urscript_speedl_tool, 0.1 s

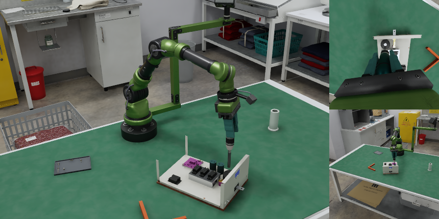R 209 680 1130, 14 99 -7, -45 0 -89, 32. Camera 905, -2 46 89, 100 4 0

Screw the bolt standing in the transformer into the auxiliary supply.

speedl(in_tool([0.010, -0.003, 0.074, 0.00, 0.00, 0.00]), a=5)
rq_move(254)
